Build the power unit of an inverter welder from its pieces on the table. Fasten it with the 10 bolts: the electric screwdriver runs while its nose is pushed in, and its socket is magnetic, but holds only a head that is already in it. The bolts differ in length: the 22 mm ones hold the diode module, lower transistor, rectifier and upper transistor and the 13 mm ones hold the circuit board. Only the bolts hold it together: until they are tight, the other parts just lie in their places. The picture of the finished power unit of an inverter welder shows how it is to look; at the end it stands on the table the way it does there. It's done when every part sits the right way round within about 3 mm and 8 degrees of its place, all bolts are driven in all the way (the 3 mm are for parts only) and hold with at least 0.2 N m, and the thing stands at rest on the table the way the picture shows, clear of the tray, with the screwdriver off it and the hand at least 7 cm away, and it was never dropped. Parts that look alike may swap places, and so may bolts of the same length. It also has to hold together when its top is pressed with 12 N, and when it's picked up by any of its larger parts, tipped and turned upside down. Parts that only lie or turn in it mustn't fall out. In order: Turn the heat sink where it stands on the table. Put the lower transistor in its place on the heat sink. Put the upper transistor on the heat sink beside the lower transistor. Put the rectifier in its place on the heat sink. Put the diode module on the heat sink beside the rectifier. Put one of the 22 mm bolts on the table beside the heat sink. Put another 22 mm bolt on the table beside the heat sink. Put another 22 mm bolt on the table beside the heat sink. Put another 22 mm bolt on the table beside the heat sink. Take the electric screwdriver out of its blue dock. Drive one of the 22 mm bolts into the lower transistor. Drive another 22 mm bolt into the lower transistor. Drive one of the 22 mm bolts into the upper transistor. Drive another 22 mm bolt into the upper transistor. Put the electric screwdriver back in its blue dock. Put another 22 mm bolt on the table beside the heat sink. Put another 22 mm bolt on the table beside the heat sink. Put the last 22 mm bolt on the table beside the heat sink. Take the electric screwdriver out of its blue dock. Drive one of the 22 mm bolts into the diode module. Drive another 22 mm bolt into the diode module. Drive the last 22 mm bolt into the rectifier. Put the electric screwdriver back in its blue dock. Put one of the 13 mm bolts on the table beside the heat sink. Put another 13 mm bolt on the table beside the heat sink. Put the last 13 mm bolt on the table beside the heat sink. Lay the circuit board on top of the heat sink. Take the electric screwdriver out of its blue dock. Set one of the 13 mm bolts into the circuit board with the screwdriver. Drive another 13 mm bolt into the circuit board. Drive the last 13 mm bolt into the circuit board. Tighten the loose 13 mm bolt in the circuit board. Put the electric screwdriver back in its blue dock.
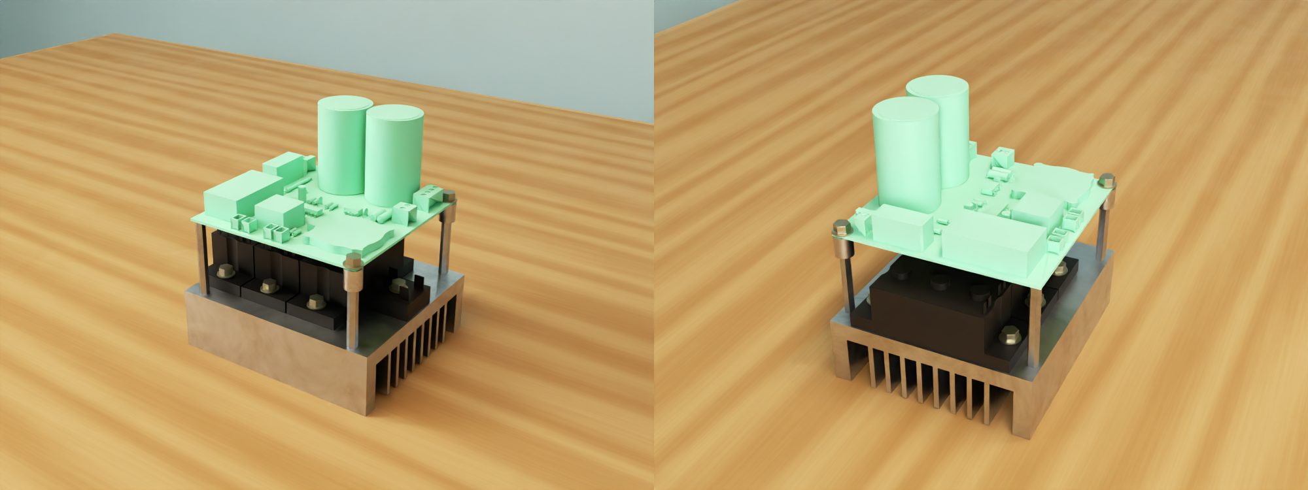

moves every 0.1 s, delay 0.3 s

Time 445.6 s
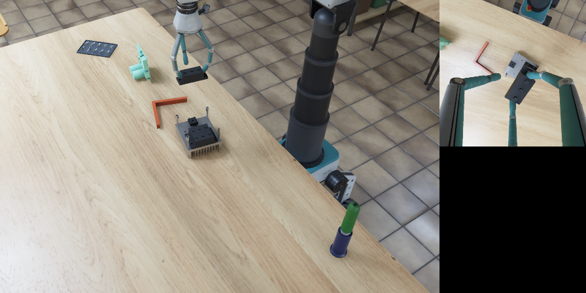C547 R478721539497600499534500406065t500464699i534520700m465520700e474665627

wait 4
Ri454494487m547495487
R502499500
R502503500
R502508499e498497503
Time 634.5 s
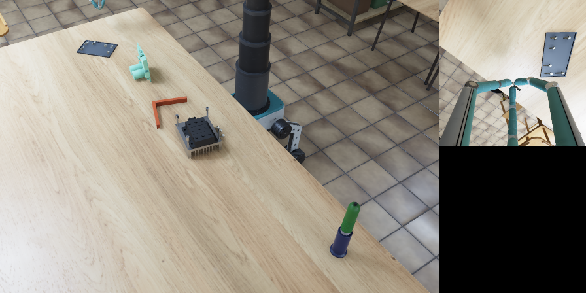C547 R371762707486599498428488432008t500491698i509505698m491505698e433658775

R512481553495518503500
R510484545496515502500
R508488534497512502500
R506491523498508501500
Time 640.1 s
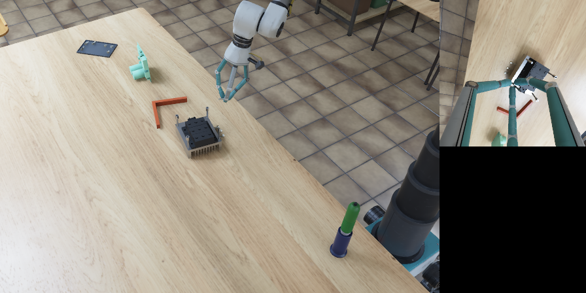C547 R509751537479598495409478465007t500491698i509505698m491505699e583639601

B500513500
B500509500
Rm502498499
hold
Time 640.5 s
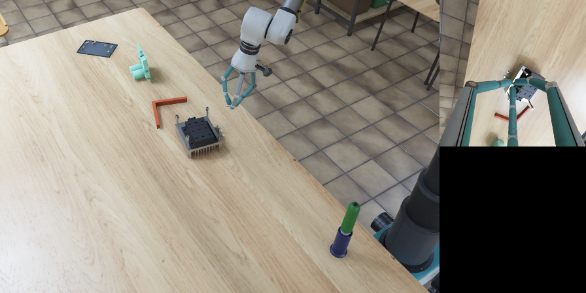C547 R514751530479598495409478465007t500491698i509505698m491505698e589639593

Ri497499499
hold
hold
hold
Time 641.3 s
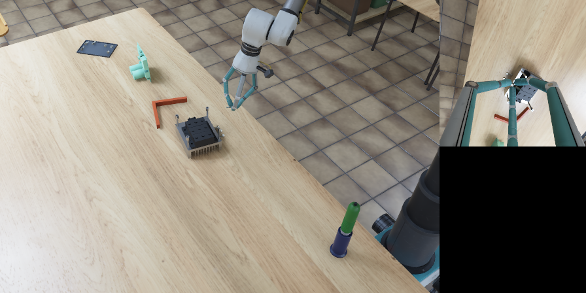C547 R514751528479598495409478465007t500491698i509505698m491505698e590639591

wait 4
R501501500
R501505501
R501513502
R500522503
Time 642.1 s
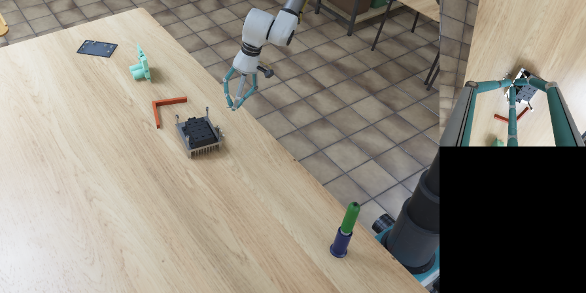C547 R514751528479598495409478465007t500491698i509505698m491505698e590639591

R499532504
R498540505500501501500
R498542506m503499499
R499539506
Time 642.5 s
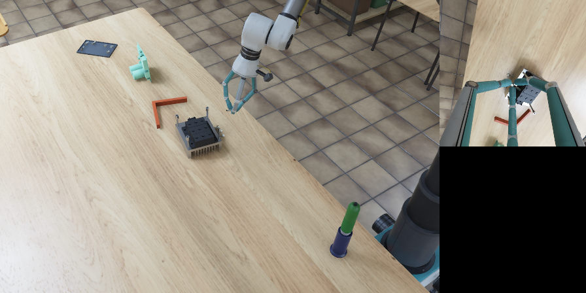C547 R514757529479598495409478465007t500491698i509505698m491505698e589640590

R500531505
R501522504
R501513502
hold
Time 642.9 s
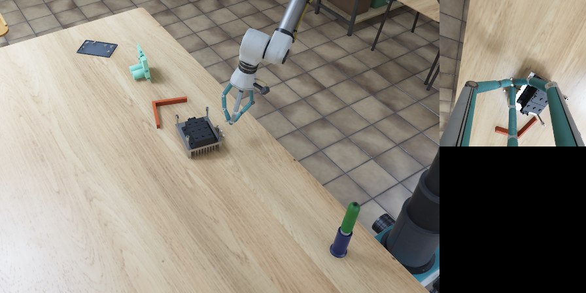C547 R513770531479598495409478466007t500491698i509505698m491505698e586645587

hold
hold
hold
hold
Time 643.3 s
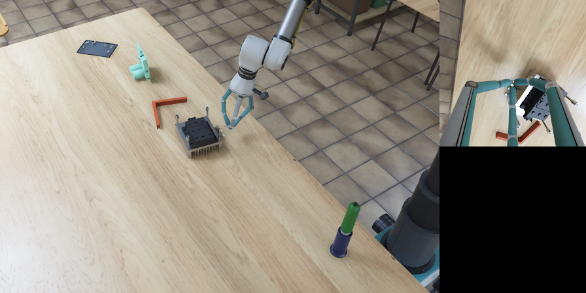C547 R513775532478597495409478466007t500491698i509505698m491505698e585648586

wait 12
Rm502498499
hold
hold
hold
hold
hold
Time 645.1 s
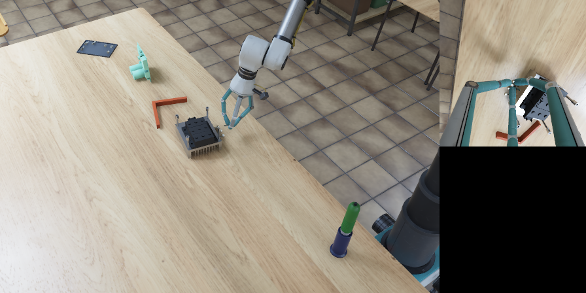C547 R513775532478597495409478466007t500491698i509505698m491504698e585648585

hold
hold
Rm503499500
hold
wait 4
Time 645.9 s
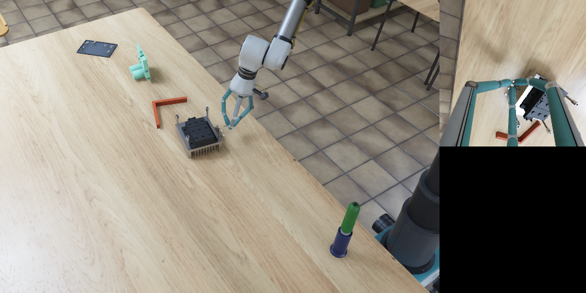C547 R513775532478597495409478466007t500491698i509505698m491505699e585648585

hold
Rm503498498
hold
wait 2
Rm502499499
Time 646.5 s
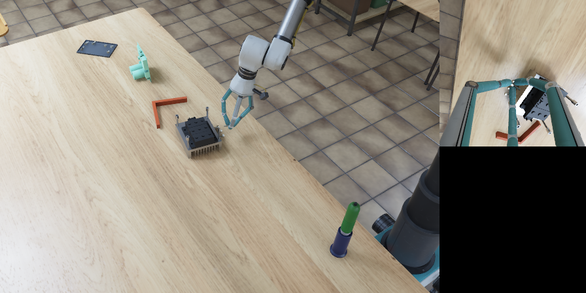C547 R513775532478597495409478466007t500491698i509505698m491505699e585648585

hold
hold
hold
hold
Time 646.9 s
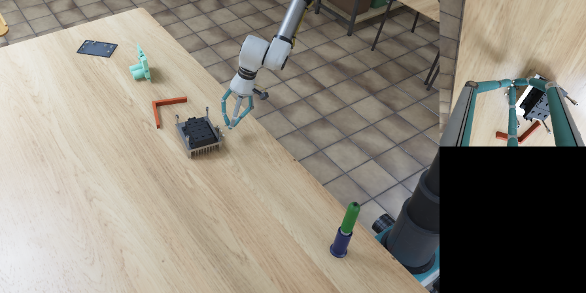C547 R513775532478597495409478466007t500491698i509505698m491505698e585648585

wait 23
Ri497498499
hold
hold
hold
hold
Ri497499499
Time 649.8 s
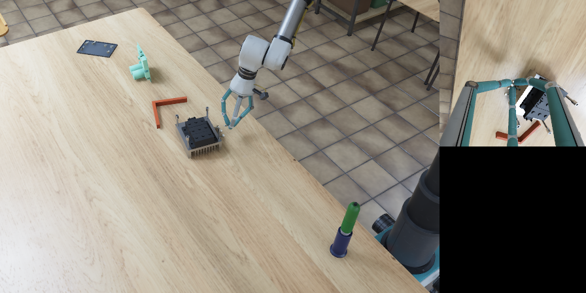C547 R513775532478597495409478466007t500491698i509505698m491505698e585648585

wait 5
R501501498
R499505495
R496511492
R493517490
R492520489
R493520491501500500500
R496517493
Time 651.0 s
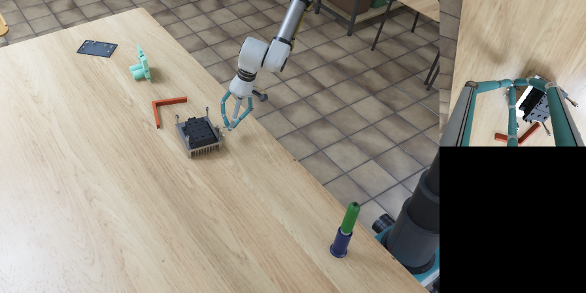C547 R512777531478597495409478466007t500491698i509505698m491505698e584650584

R498514496
R499510498
R500506499
R501503500
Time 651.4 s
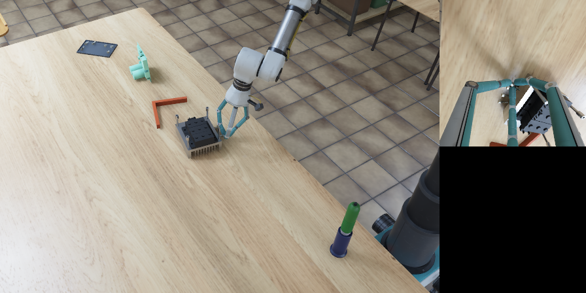C547 R509784528479598496409478466007t500491698i509505698m491505698e581655580

hold
hold
hold
hold
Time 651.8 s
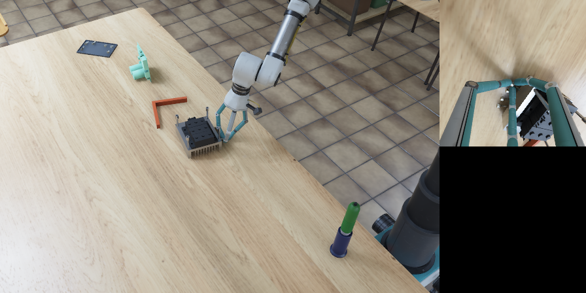C547 R508787528478598496409478466007t500491698i509505698m491505698e580658578

hold
Ri498499499
Rt500501500i499500500m501500500
Rt500499500i501500500m499500500
Ri501501500m499501500
Rt500498500i502501500m498501500
Rt500497500i502501500m498501500
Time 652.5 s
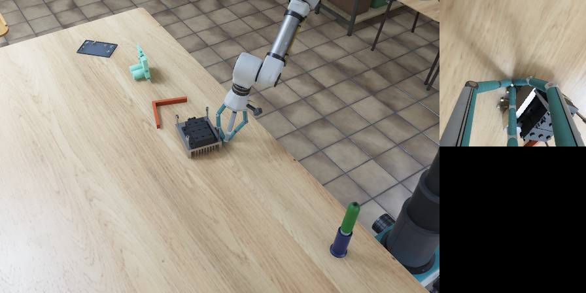C547 R508787528478598496409478466008t500490698i509505698m490505698e580658578

Rt500494500i504503500m496502500
Rt500495501i504503501m496503501
Rt500496501
Rt500497501
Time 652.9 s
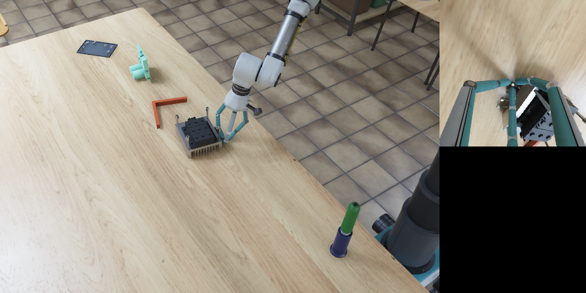C547 R508787528478598496409478466013t500487698i511506698m488506698e580658578

Rt500496501
hold
hold
Rt500496501
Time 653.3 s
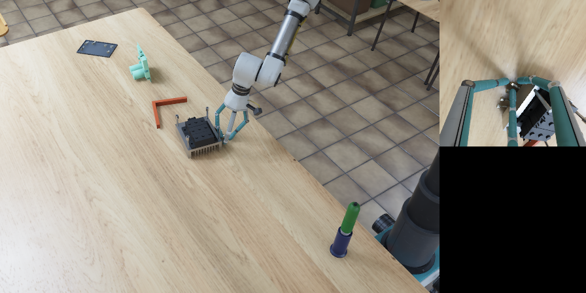C547 R508787528478598496409478466021t500485699i515509699m485509699e580658578

hold
hold
hold
Rt500496502
hold
Rt500495502
hold
hold
Rt500495501
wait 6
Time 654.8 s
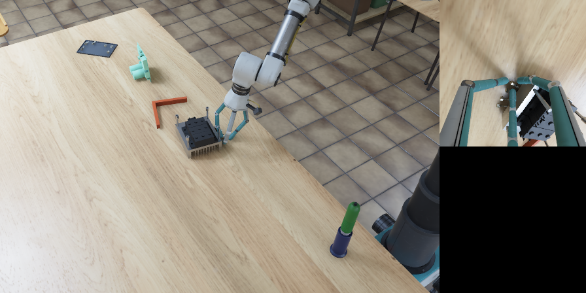C547 R508787527478598496409478466022t500483699i515509699m485509699e580658578

hold
hold
hold
hold
Rt500495501
hold
hold
hold
Rt500496501
hold
hold
hold
hold
hold
hold
hold
hold
hold
hold
hold
hold
hold
Rt500497501
hold
hold
hold
hold
hold
hold
hold
hold
hold
hold
hold
hold
hold
hold
hold
hold
hold
Rt500496501
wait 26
R502499500
R502497500
R503492500
R503485500t500498501
R503474500t500501500
R504463501i501501500m499501500
R506455499i502501500
R507448497t500501499i501500500
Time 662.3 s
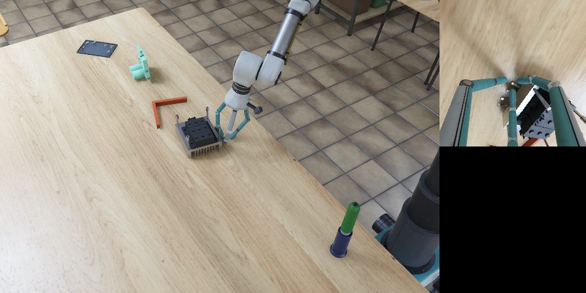C547 R509785528478598496409478466024t500479700i515509699m485509699e581657579

R509448491500500499500t500496500i505502500m496502500
R514451485t500499500i501500500m499500500
R519458475500500498500t500495500i505503500m495503500
R525465466501500498500i502502500m497502500
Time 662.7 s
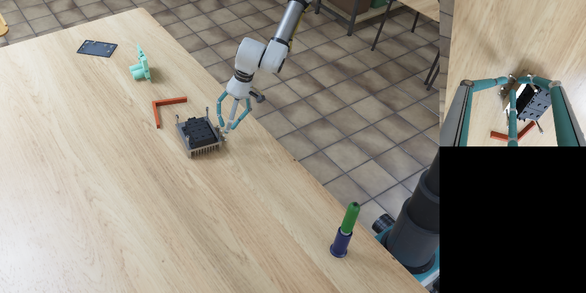C547 R510772528478597496409478466025t500481700i516509699m484509699e583649584

R531472459501500497500t500495500i505503500m495503500
R534476454501500497500t500497500i502501500m498501500
R536478452501500497500t500495500i505503500m496503500
R538480452501500497500i503502500m498501500e487507487
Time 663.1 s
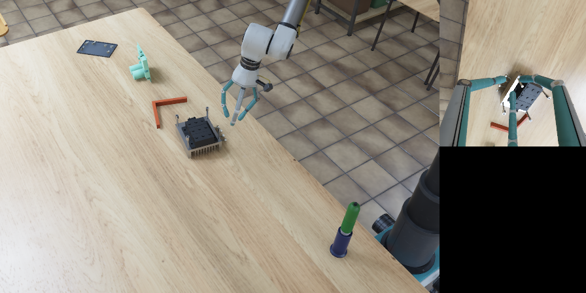C547 R515758521479598496408479466036t500476699i521512700m479512699e585645586

R537480452502500497500t500496500i505503500m495503500
R536480452501500497500i502501500m498501500
R533480451501500497500t500495500i504502500m495503500
R531480450501500497500t500497500i502501500m498501500
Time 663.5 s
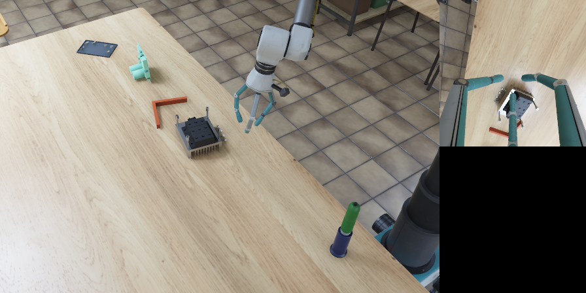C547 R526750505483598497408483466046t500470700i525515700m475515700e583647584

R529480447501500497500t500495500i505503500m495503500
R527480446501500497500t500498500i502501500m498501500
R526480445501500497500t500495500i505503500m495503500
R526480445502500497500t500498500i502501500m498501500
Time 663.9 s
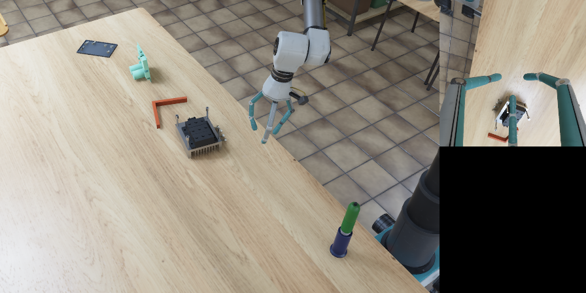C547 R538744489486599498407486466056t500465700i529517700m471517700e576651576

R528480444t500495500i505503500m495503500
R530480444501500497500t500498500i501501500m499501500
R533481446501500497500t500495500i505503500m495503500e481508449
R535481448501500497500t500498500i501501500m499501500
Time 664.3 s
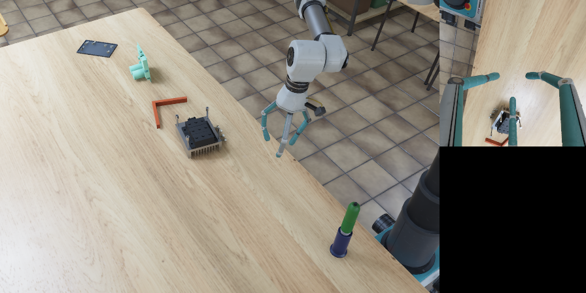C547 R546738471489599500407489466065t500461700i534519700m466520700e567657563

R538482449501500497500t500495500i505503500m495503500
R541483450501500497500t500491500i508505500m491505500
R544485452t500486500i513507500m487507500
R546487453501500498500t500484500i515508500m486508500e493505445
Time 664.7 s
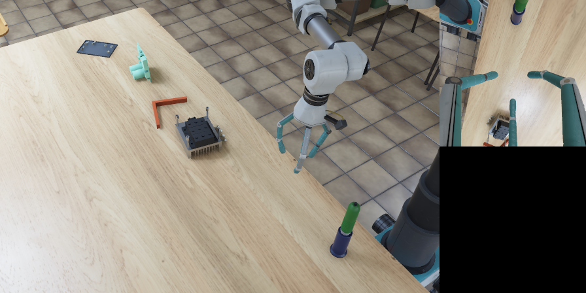C547 R556731452492600501406493466074t500456700i538522700m463522700e560660545

R547490455501500497500t500484500i515508500m486508500
R547492458501500497500t500484500i515508500m485508500
R544494463501500497500t500484500i514509500m485508500
R539495470t500484500i514509500m485508500e501498461
